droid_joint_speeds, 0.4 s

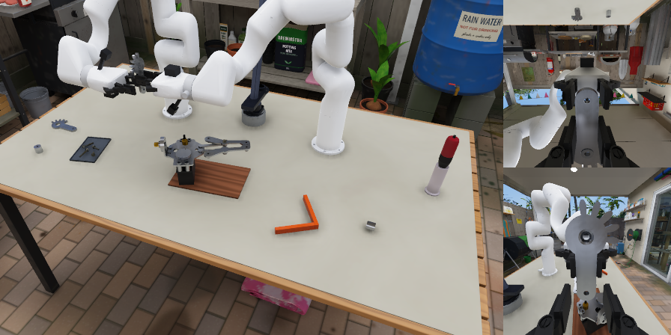R joints 6 -1 -38 140 64 110 -143, 385 -262 296, 0 100 0, 100 0 0, 43. L joints 49 7 -2 123 125 56 -142, 384 -210 330, 1 -100 0, 100 1 1, 27. Camera 1285 499 881, -72 -28 -64, -37 93 0

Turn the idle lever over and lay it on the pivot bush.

[-0.20, 0.33, -0.14, -0.31, -0.16, 0.36, -0.14, 0.52, 0.00, 0.00, 0.00, 0.00, 0.00, 0.00, 0.00, 1.00]
